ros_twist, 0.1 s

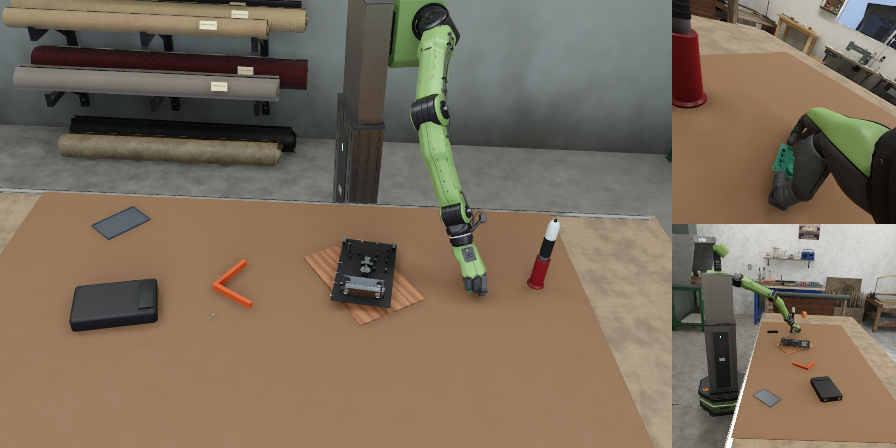R 60 -737 757, 18 0 -98, 2 -100 1, 28, tips 16 17 107, 16 76 107, 6 44 74, -10 40 66. Base. Camera -646 -1930 1953, 19 78 -60, 98 -20 4

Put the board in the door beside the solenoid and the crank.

twist: {linear: {x: -0.001, y: 0.001, z: -0.003}, angular: {x: 0.00, y: 0.00, z: 0.00}}
gripper: {position: 0.027}
thumb: {thumb_x: 0.002, thumb_y: -0.026, thumb_z: -0.004}
index: {index_x: 0.000, index_y: 0.025, index_z: 0.016}
middle: {middle_x: -0.005, middle_y: 0.000, middle_z: 0.018}
ring: {ring_x: 0.000, ring_y: 0.000, ring_z: 0.021}
cmd_vel: {linear: {x: 0.000, y: 0.000}, angular: {z: 0.00}}
